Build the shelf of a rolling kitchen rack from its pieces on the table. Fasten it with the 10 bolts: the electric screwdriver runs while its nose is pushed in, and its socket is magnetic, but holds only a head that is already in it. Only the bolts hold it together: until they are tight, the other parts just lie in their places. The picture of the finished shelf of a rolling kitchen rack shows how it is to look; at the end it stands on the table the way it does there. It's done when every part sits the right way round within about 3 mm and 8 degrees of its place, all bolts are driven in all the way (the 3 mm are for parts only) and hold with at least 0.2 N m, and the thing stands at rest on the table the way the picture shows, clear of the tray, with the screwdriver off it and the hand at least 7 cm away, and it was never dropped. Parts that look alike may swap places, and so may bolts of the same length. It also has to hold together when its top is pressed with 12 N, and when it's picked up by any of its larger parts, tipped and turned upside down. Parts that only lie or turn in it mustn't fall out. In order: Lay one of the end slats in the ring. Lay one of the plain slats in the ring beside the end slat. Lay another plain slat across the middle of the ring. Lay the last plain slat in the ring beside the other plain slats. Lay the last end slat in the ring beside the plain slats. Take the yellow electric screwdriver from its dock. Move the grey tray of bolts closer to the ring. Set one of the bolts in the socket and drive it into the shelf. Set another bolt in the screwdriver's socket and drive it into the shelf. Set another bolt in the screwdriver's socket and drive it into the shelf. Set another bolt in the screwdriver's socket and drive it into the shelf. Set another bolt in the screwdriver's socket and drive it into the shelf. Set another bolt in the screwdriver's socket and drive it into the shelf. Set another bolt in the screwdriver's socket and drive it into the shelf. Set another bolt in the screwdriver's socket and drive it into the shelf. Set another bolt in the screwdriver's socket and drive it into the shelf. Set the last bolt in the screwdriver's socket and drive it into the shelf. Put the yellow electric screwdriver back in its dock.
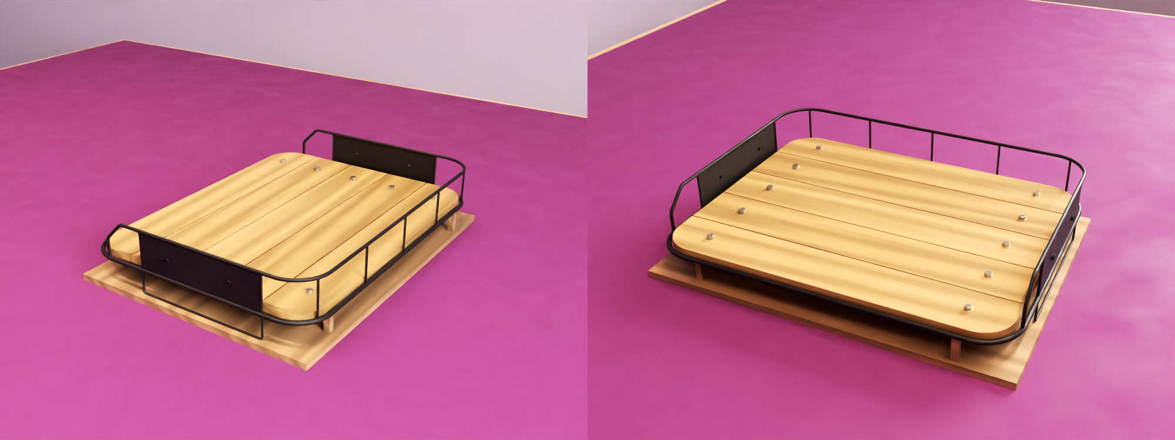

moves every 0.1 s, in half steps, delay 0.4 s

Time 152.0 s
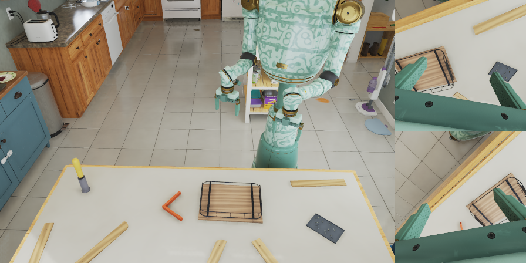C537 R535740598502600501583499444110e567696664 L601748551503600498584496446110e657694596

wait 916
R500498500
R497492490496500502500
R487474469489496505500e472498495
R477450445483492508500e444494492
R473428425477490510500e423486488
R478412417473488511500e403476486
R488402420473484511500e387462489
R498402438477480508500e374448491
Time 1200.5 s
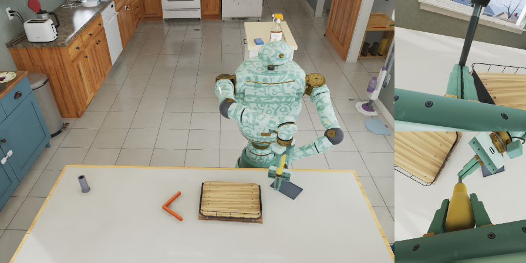C537 R593759517500600501575499566034e533710560 L591802513464506407407498536002e665755561

R498506502
L500494502498498500504
hold
R500500502 L500496502498500502500
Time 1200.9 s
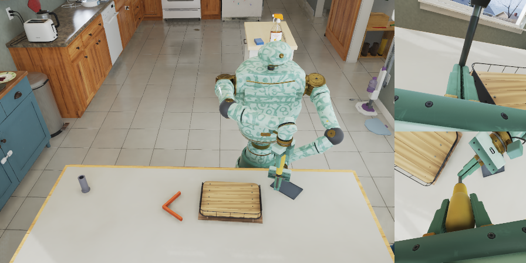C537 R593760517500600501575499566034e533710560 L591802513464506407407498536002e665755561

R500496502
L500496500
hold
hold
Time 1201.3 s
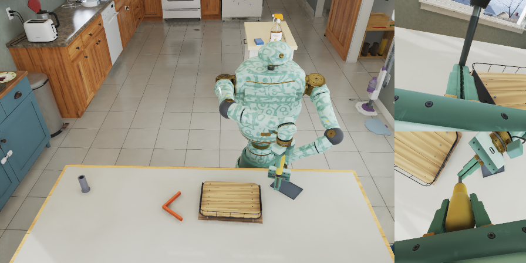C537 R593760517500600502575499567034e532710560 L591802513465507407406498535002e665755561

L500496502
Re500512498
hold
hold
hold
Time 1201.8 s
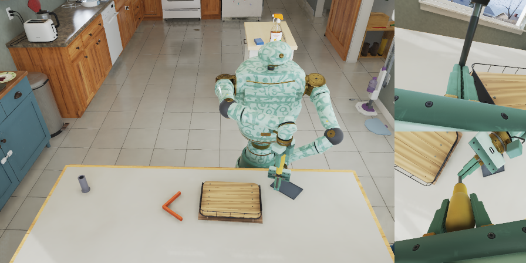C537 R593759517500600501575499566034e533709560 L591802513464506407407498536002e665755561

hold
hold
hold
hold
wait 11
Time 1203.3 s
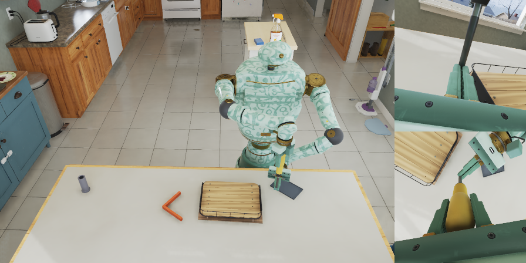C537 R593759517500600501575499566034e533711560 L591802513464506407407498536002e665755561

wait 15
L500496500498500500514
hold
R498502502 L500500502
R500496502
R502490502 L503500508e500496498
R502482502 L506498517502500500500
R490476499 L511504533514500505503
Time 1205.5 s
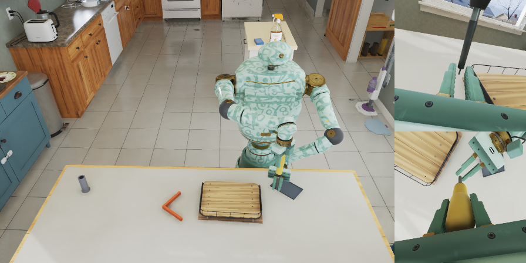C537 R593759517500600501575499566034e532711560 L590801512464505407407498536016e665755561

R473474489 L515514552531498511500
R452484481 L516524560551494517493
R430506473 L516532562568488521500e536494506
R417520470 L516538562576480522492
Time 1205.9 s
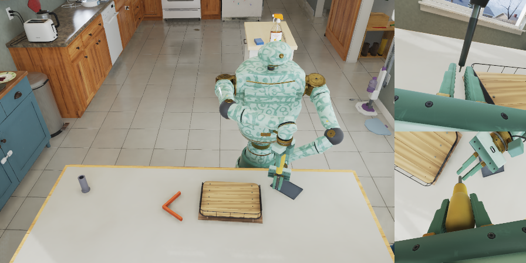C537 R593758517500600502575499566034e533710560 L591801514464506407407498536016e665755561

R413522469 L516536562578474520500e525494507
R426524475 L518534566579470516500
R445532482 L519532568577464512500
R467538491 L521532568576458508500e502496498
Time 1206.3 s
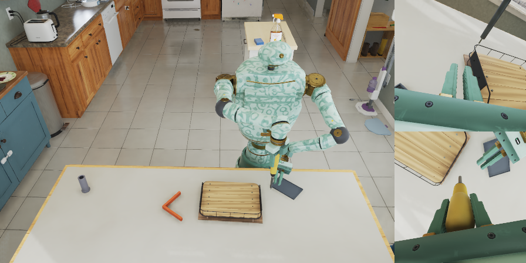C537 R585756514500600502575499566034e526710561 L594806525466529411407478529011e673755563

R484540494 L521532570576456502500
R496534500 L519528570571454497491
R502526504 L517524568565454490500
R502516504 L513518554553462489500
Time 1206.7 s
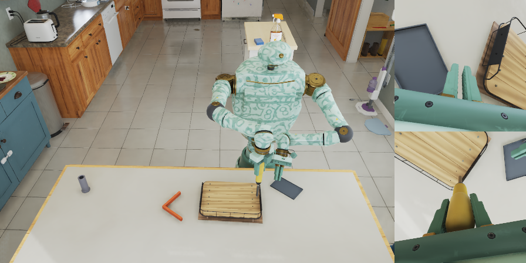C537 R566763507500600502575499566034e517715561 L599817542476576440410459483009e678755564

L505514533533476491500
L502510516517486496500
hold
L502500502
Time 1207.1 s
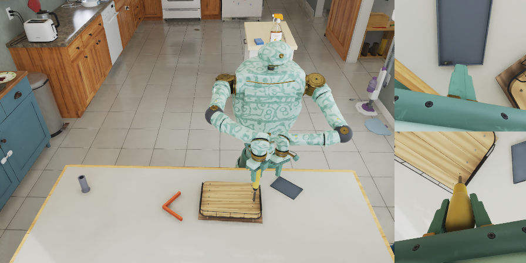C537 R564771506500600502575499566034e516720562 L604824559492598482425482437000e676754563

hold
hold
hold
hold
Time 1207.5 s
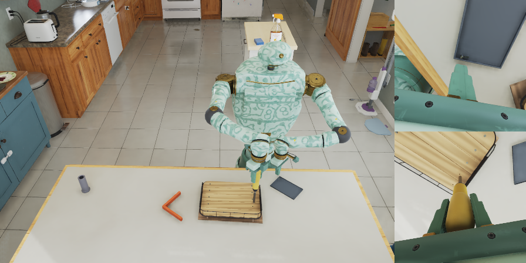C537 R564772506500600502575499566034e516721562 L605826564497600497433495426000e674754563

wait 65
R500500502
R500504502
R498508502
R498510502
R498510504
R498510504
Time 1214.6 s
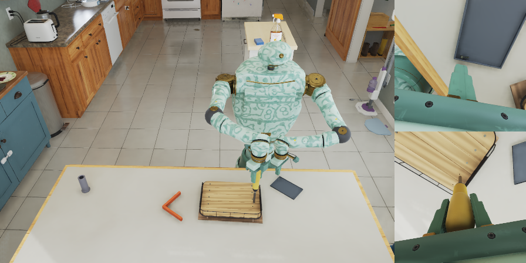C537 R564773506500600502575499566034e516721562 L605826564497600497433495426000e674754563

R498510502
R500510502
R500510502
R498510502
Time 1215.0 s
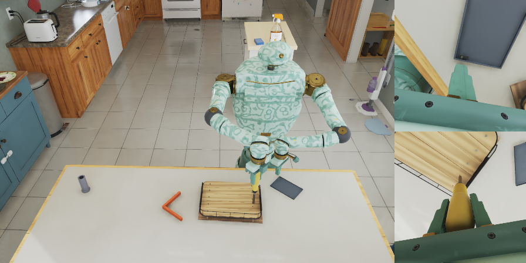C537 R564776507500600502575499566034e515722562 L605826564497600497433495426000e674754563

R498510502
R498510502
R498510504
R498512502
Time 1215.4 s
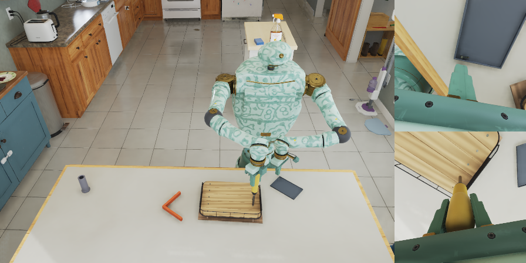C537 R564779507500600502575499566034e515724562 L605826564497600497433495426000e674754563

hold
hold
R500508502
hold
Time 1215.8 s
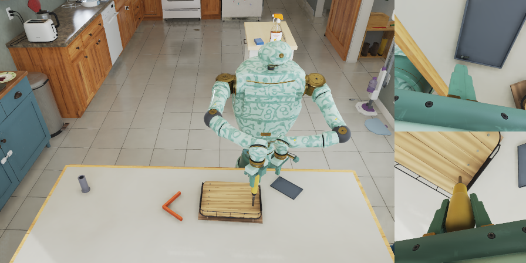C537 R563780507501600501575499566034e514726562 L605826565497600497433495426000e674754563

hold
R498508502
hold
Re502518502
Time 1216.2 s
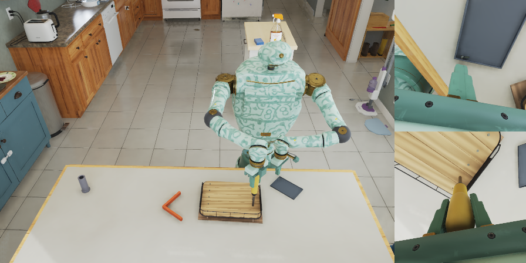C537 R564781507500600501575499566034e514726562 L605826565497600497433495426000e674754563

R498510502
hold
hold
L500504500502500498500
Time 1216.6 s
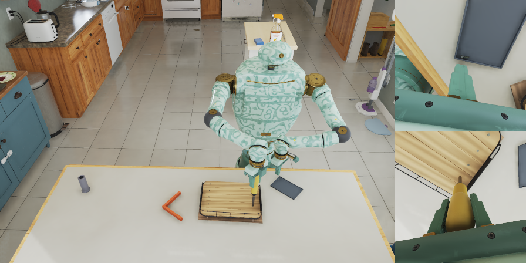C537 R564781507501600501575499566034e514726562 L605826565497600497433495426000e674754563

R498510502 L500510500
L498514500
R498510502 L498516500
L500516500
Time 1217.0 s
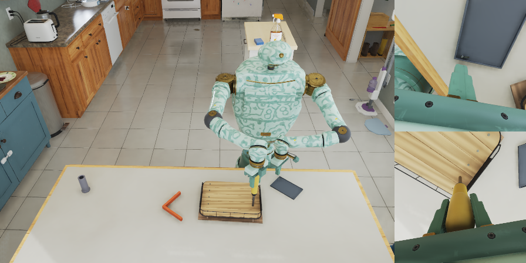C537 R563781507501600501575499566034e514728562 L605827565497600497433496426000e674754563

R498512502 L500514500
L500508498500500498500
L502504496
L507502493500500500500
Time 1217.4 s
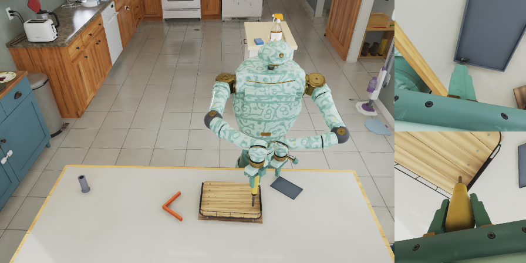C537 R563781507501600501575499566034e514728562 L605829565497600498433497426000e673756563

R498510502 L509500493
L511500491
R498510502 L511500489
L511500489
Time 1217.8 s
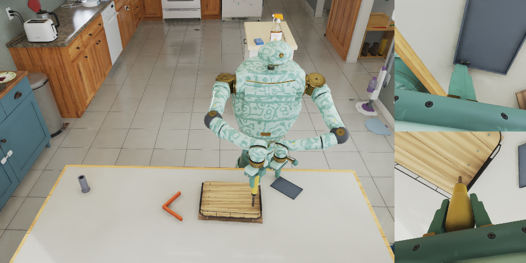C537 R563781507501600501575499566034e514728562 L605832564498600498432497426000e673757564

R498512502 L509500489
L509500489
L507500493
L505496494
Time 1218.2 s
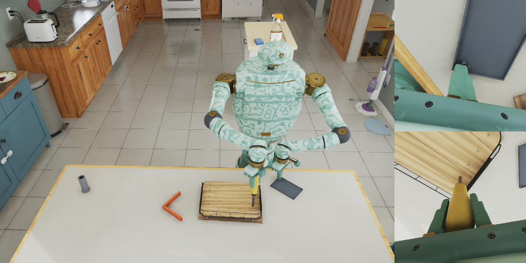C537 R563781507501600501575499566034e514728562 L607832562498600498432497426000e675756564

L502488496
L498482498498486502514
R498510502 L496484496498460502507
L497490494500444500494
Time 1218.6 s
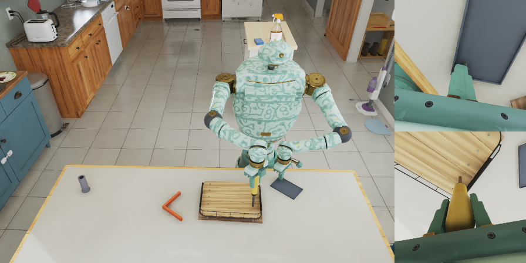C537 R563782507501600501575499566034e514728562 L609832560498600498433497426000e677756565

R498510502 L497496494502438500500
L498498496500444500503
R498512502 L498498496500460500500
L500498498500478500500
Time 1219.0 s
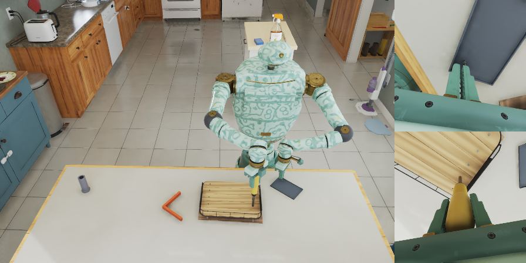C537 R563782507501600501575499566034e514728562 L609829560498600496444496417004e678754564

hold
L500498500500498500500
hold
hold
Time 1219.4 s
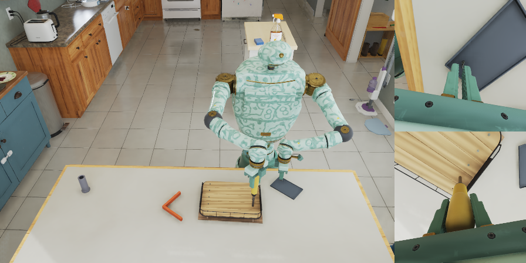C537 R563782507501600501575499566034e514728562 L608828559499600496483496402008e677753564

hold
hold
hold
hold
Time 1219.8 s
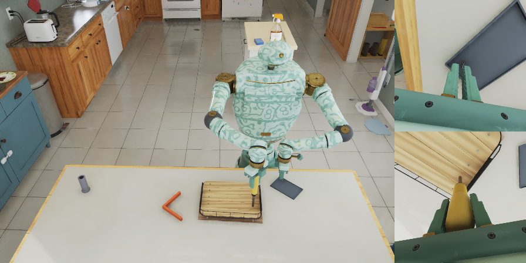C537 R563782507501600501575499566034e514728562 L608828559499600496485496401008e677753564

hold
R498510502
R498512502
hold
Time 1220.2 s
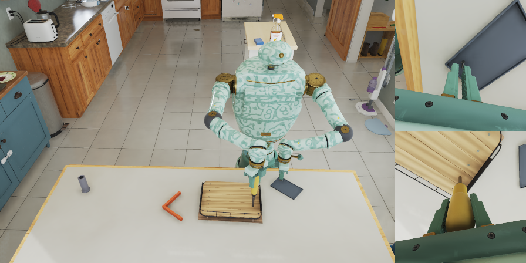C537 R563782507501600501575499566034e514728562 L608828559499600496485496401008e677753564

hold
hold
hold
hold
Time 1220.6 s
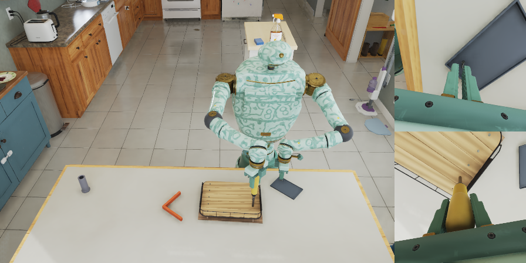C537 R563782507501600501575499567034e514728562 L608828559499600496485496401008e677753564

hold
hold
hold
hold
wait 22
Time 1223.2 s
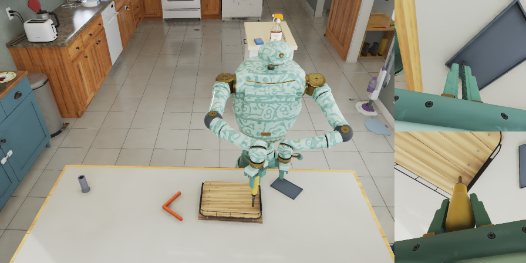C537 R563782507501600501575499566034e514728562 L608828559499600496485496401008e677753564

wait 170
L500498500500500502500
L500490500500500504500
L496488500501496514500
L492492499503490530500
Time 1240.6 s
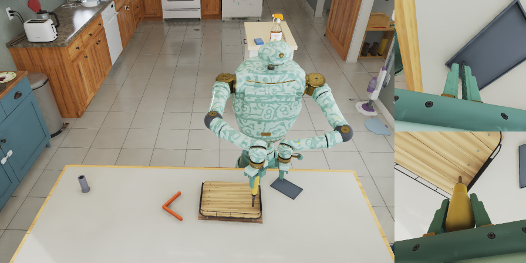C537 R563782507501600501575499566034e514728562 L608828559499600496485496401008e677753564

L492496499506488545500
L492496497507488549500
L492500495506490543500
L494508495503494526500
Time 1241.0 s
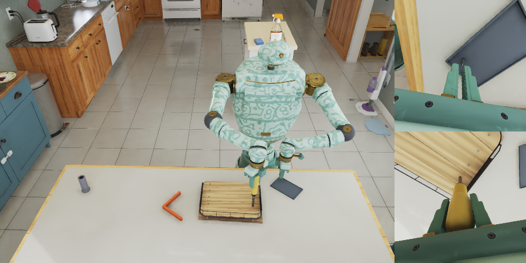C537 R563782507501600501575499566034e514728562 L607826559491599496487495401008e680753565

L498512498501498512500
hold
hold
hold
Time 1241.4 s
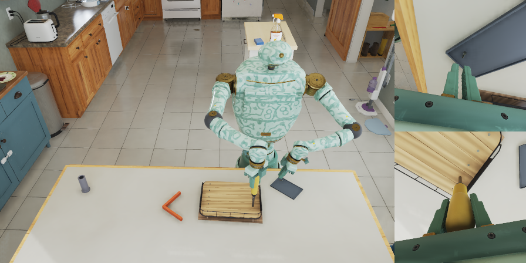C537 R564782507500600501575499566034e514728562 L605826559460592498497497400008e694758575

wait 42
L498504500
L498508500500502500500
L500514500
L500518500500502500500
